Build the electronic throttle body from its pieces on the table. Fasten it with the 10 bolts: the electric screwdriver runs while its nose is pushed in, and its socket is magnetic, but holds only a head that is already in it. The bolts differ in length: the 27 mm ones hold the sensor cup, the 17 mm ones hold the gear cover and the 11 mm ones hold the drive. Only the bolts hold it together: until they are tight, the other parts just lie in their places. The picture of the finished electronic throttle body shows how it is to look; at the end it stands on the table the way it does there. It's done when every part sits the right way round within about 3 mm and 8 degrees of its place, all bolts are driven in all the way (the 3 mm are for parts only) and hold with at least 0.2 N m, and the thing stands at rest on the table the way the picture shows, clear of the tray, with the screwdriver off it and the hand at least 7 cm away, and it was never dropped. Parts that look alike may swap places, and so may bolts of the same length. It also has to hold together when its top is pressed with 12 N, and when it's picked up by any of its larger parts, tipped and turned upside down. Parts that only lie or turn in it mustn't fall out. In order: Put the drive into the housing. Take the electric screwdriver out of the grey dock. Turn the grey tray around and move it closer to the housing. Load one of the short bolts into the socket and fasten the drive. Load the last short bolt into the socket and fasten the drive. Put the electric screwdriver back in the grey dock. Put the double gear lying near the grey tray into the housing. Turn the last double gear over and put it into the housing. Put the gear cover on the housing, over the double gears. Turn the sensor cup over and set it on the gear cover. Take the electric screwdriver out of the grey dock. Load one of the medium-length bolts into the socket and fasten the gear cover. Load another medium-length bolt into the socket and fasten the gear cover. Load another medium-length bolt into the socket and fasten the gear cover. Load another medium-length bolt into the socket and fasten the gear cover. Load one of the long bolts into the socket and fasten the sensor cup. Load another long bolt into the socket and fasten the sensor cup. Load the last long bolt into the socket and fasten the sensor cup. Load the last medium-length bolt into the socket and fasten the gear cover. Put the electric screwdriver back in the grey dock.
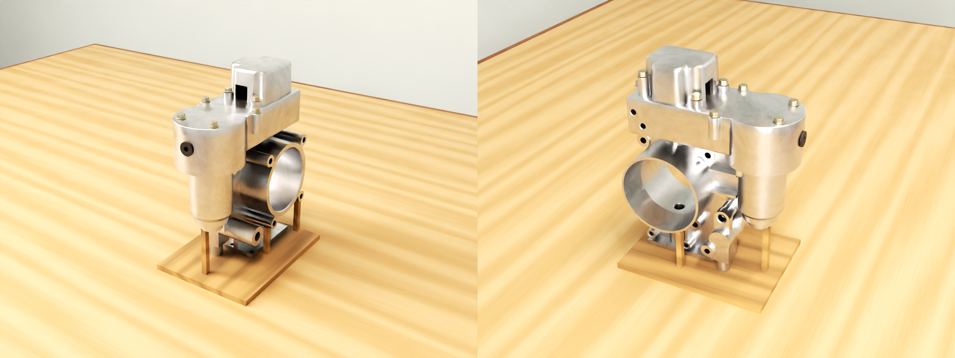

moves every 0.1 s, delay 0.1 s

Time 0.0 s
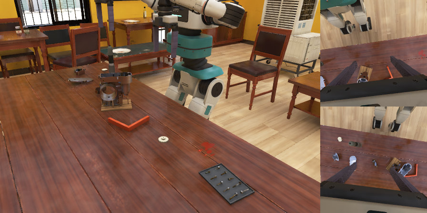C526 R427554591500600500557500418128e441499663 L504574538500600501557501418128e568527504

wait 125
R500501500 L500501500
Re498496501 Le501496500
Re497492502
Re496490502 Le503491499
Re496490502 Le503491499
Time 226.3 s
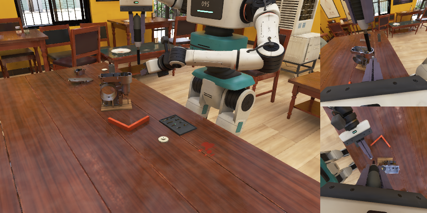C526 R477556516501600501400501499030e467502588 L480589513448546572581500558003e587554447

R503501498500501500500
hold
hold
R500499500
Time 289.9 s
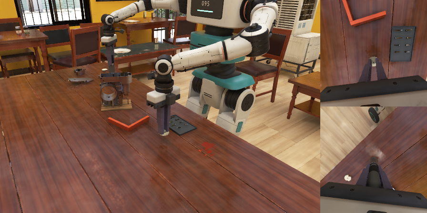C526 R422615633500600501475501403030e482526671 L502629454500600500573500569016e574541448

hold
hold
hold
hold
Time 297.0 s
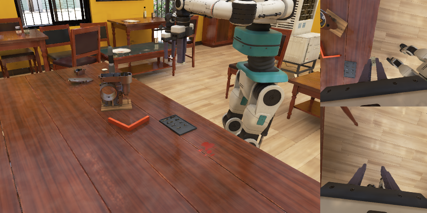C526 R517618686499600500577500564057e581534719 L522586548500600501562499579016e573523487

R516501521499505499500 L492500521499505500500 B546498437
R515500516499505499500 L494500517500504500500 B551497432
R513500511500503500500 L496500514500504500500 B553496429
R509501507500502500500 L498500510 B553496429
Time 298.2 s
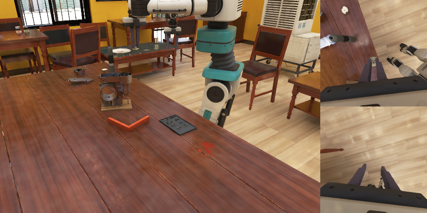C526 R523619744500600500598500520057e599534744 L463586619500600500591500541016e477523547

R471499484501494500500 L499500472500494499500 B510500526
R473501484501494500500 L499502474500494499500 B516501537
R476501484500494500500 L501501476500495500500 B521501548
R479500484500495500500e478499492 L502500478500495500500 B524501557
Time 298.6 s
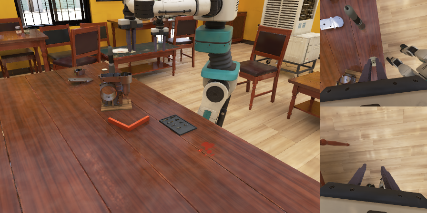C526 R495618731500600500593500538057e573536742 L458586597500600501582500557016e482523529

R482499485500496500500 L503500481499495499500 B527502564
R485499487500496500500 L504500484499496499500 B530502570
R489500488500497500500 L504500487500497500500 B531502574
R493501491500498501500 L504500491500498500500 B531502575
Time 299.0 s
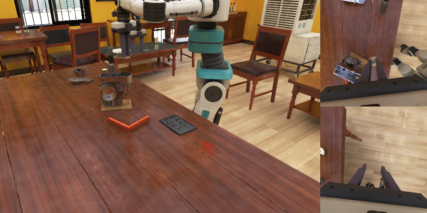C526 R453618705500600500579500561057e528536735 L454586567500600500564500577016e493523506

R497500495 L503500495 B530502573
L500500499 B529502570
R502500503 L498500503 B527502566
R504500507501501500500 L496500506500501500500 B524501559
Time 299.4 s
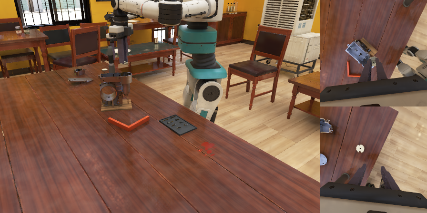C526 R422618674500600500562500578057e486536720 L455586540500600500544500590016e507523489

R505500512500503500500 L494500508500503500500 B521501549
R507500518500504500500 L491499512500504500500 B516501538
R508500521500504500500 L489499515500504500500e485496509 B511500527
R508499523500505500500 L487499516499505500500 B506500515
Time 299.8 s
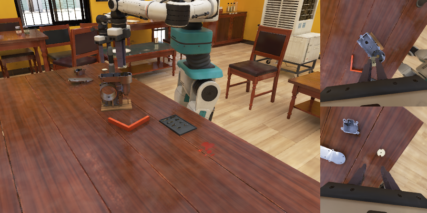C526 R408618659500600500555499584057e463536709 L454586529500600501535499594016e514524483

R509499525499505500500 L486499517499505501500
R508500523499504500500 L488500516500504501500
R506500517500503500500 L491500512500503501500
R503500509500502500500 L495500506500502500500
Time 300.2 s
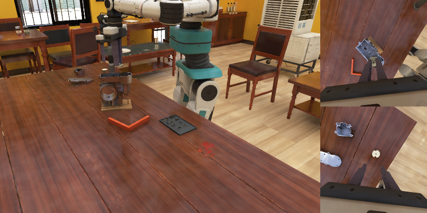C526 R410618667500600500559500581057e465534714 L449585534500600500540500592016e508523486

hold
hold
R501500500 L500500500
hold
hold
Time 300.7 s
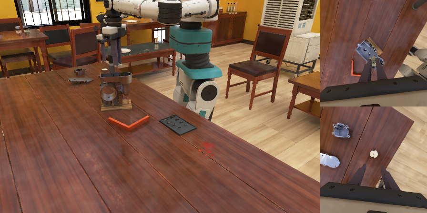C526 R410618668500600500560500580057e466534716 L448586535500600500541500591016e507523488

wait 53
L500501500
L501504499
L502507497
L502509497500499500500
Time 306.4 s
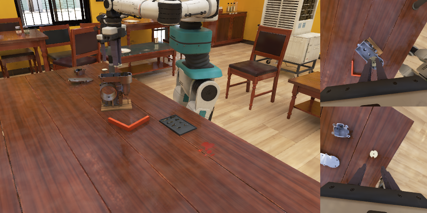C526 R410618668500600500560500580057e466534716 L448586535500600500541500591016e507523488

L501509498
L501508498
L502506498
hold
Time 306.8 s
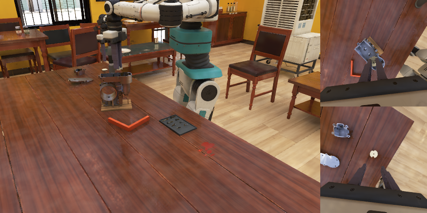C526 R410618668500600500560500580057e466534716 L449590533500600500540500592016e508525487

L500501499
hold
L500500500
hold
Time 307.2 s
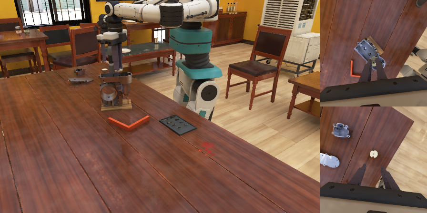C526 R410618668500600500560500580057e466534716 L449591533500600500540500592016e508525487

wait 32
L500502500
L500507499
L500511499500501500500
L500512500
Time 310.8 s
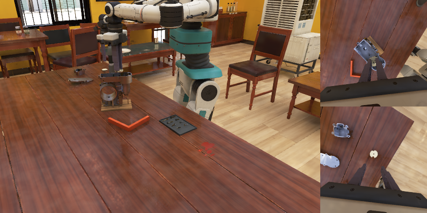C526 R410618668500600500560500580057e466534716 L449592533500600500540500592016e508526487

L500510500
L500506500
L500503500
L500502501
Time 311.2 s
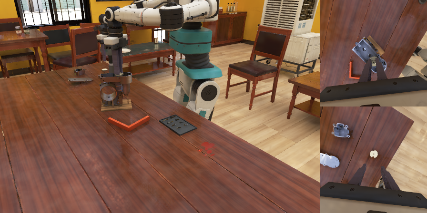C526 R410618668500600500560500580057e466534716 L449597533500600500541500591016e508527487

L500502501
L500503501
hold
hold
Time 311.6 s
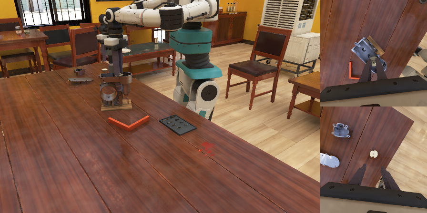C526 R410618668500600500560500580057e466534716 L449598533500600500541500591016e508528487

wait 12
L500501500500501500500
L500503500500502500500
L500506500500502500500
hold
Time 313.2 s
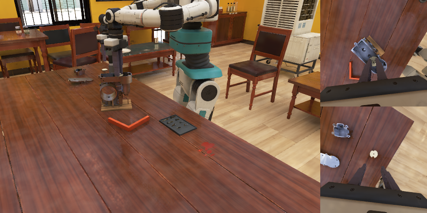C526 R411618668500600500560500580057e466534716 L449598533500600500542500591016e508528487

L500502499500499500500
L500502499500498500500
L500502499500497500500
L500502499500497500500
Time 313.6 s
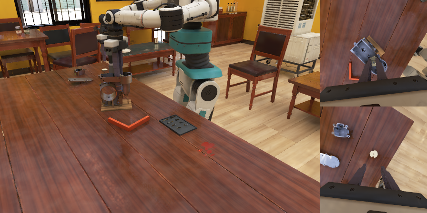C526 R411618668500600500560500580057e466534716 L449599533500600500542500591016e508529487

hold
L500503500
L500503500499502500500
hold
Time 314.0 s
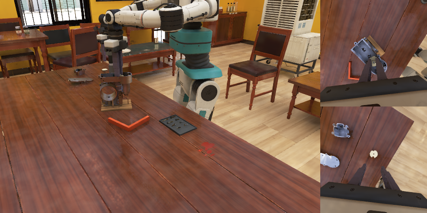C526 R411618668500600500560500580057e466534716 L449599533500600500539500592016e508529487

L500503499
hold
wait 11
L500501499
L500498499500498500500
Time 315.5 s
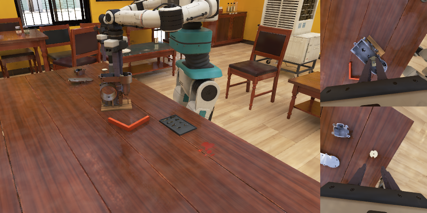C526 R411618668500600500560500580057e466534716 L449599533500600499541500591016e508529487

L500497499500481500500
L500498499500461501500
L500500499500453501500
L500500499500454500500
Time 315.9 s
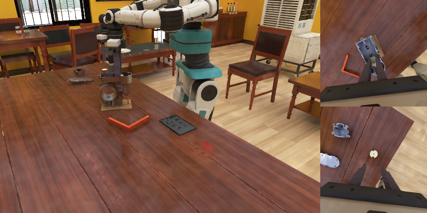C526 R410618668500600500560500580057e466534716 L449598533500600500503500600016e508529487

L500501499500470500500
L500503499499489500500
L500503499499497500500
L500502499500498500500
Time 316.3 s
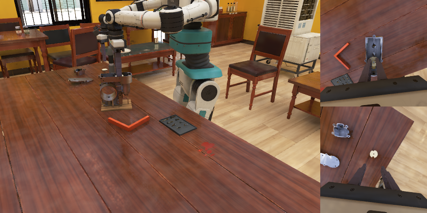C526 R411618668500600500560500580057e466534716 L449599533500600499467501594016e509530487

L500501499500498500500
L500502499500498500500
L499502499500498500500
L499502499500498500500
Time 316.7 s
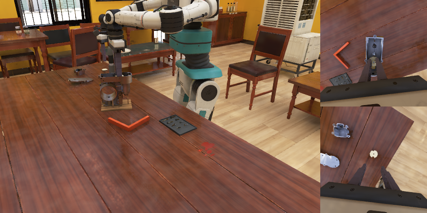C526 R411618668500600500560500580057e466534716 L449599533501600500464501593016e509530487

L499502499
L500502500499502501500
hold
L500501500500501500500
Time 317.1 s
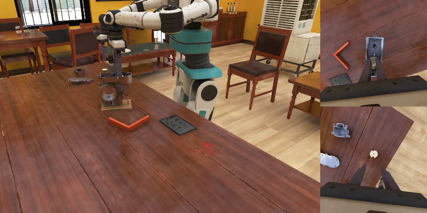C526 R411618668500600500560500580057e466534716 L449600533500600499464501593016e509530487

hold
hold
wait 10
L500498500
L500496500
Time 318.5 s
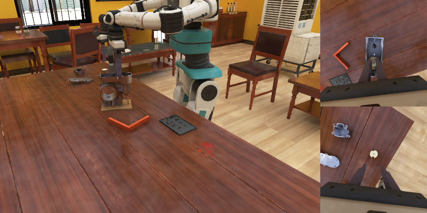C526 R410618668500600500560500580057e466534716 L449600533500600499465501594016e509530487

L500496500
L500497500e500495500
L500498500500511500500
L500499500500532500500
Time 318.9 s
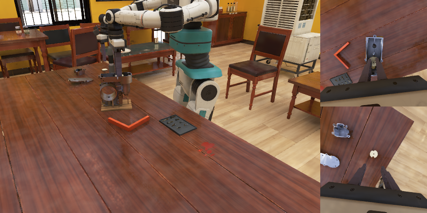C526 R410618668500600500560500580057e466534716 L449598533500600499467501594016e509529487

L500500501500546499500
L500500501500550499500
L500500501500550500500
L500499500500550500500
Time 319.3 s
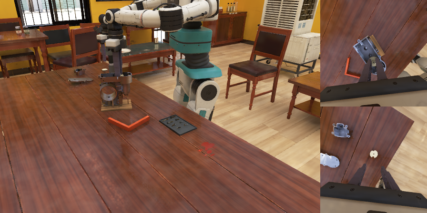C526 R410618668500600500560500580057e466534716 L449598533500600499534501594016e508529487

L500499500500550499500
L501500501500550499500
L501501500500550500500
L501500500500551500500e500495499
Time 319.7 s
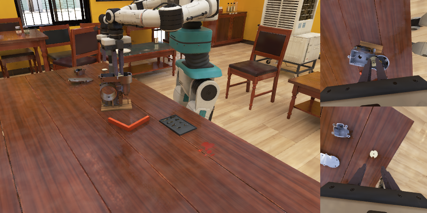C526 R410618668500600500560500580057e466534716 L450598533500600500590500544016e508528487

L501500500500551499500
L501499500500550499500
L501500500500538499500
L501503500500518499500
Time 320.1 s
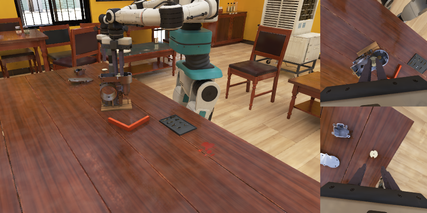C526 R410618668500600500560500580057e466535716 L450598533500600500596500471016e508527487

L500505500500505500500
L501503500500502500500
L501502500500502500500
L501502500500502500500
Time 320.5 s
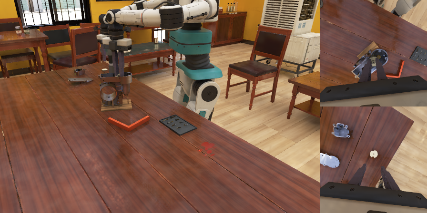C526 R410618668500600500560500580057e466535716 L450599533500600500592500460016e508527487

L501502500500503500500
L500502500500503499500
L500503500500501499500
L500504500500498500500
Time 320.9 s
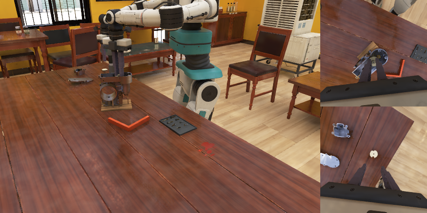C526 R411618668500600500560500580057e466535716 L450599533501600500590499457016e508527487

hold
hold
L500504500500499500500
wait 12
L501501501
L501499501500503501500
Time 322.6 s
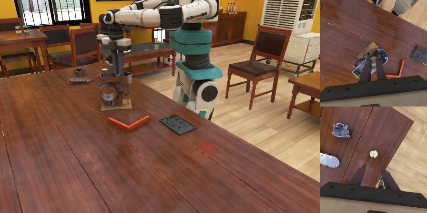C526 R411618668500600500560500580057e466535716 L450599533501600500591499459016e508527487

L501498500500521500500
L502498500500540499500
L502499500500548499500
L502499499500550499500
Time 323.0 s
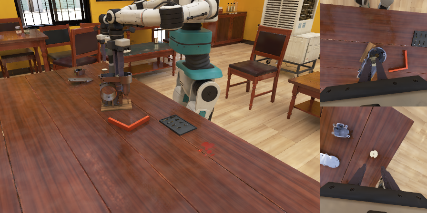C526 R410618668500600500560500580057e466535716 L450599533500600500567500426016e508527486

L501499499500550499500
L501500499500550499500
L501500499500550499500
L501500499500546499500
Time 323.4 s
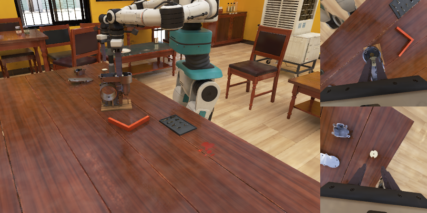C526 R410618668500600500560500580057e466535716 L450599532500600500496500400016e509527486

L501502499500529499500e500497500
L501504500
L501503500500502500500
L501502499500502500500
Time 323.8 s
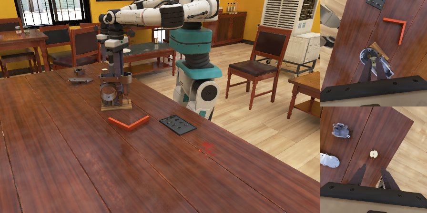C526 R411618668500600500560500580057e466534716 L450599532501600500462500408016e509526486

L501503499500502499500
L501502499500502499500
L501501500499502500500
L501501499499502500500
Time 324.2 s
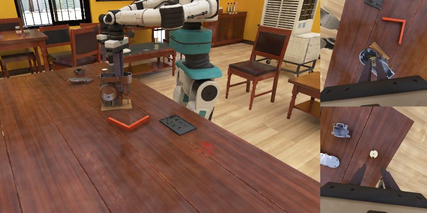C526 R410618668500600500560500580057e466534716 L450600532501600500458500409016e509527486

L501501499500500499500
L501501499500498499500
L501500499500498500500
hold
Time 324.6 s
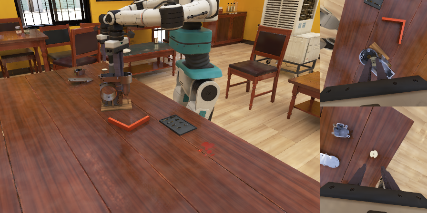C526 R410618668500600500560500580057e466534716 L450600532501600500459500409016e509527486

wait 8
L501500499
L501501499
L501502499
L501503499
hold
